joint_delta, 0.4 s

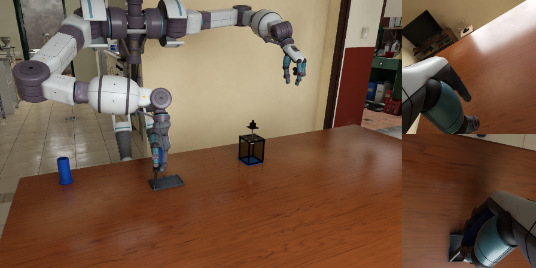R joints 82 32 -93 110 41 -82 -69, 634 -64 50, 77 -31 -56, -46 34 -82, 17, tips 21 38 153, 33 76 154, 9 74 154. L joints 90 111 -81 118 76 -44 27, 476 648 295, 0 0 -100, -98 -18 0, 19, tips 21 -31 153, 23 -85 155, 8 -54 93. Torso joints 503. Base. Camera 1620 -302 522, -87 36 -33, 39 92 0

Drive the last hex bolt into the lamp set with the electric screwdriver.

R487516513527482518533485t504521493i498485494m500494498 L500501500500500500500499t500500500i500500500m500500499 B500500500
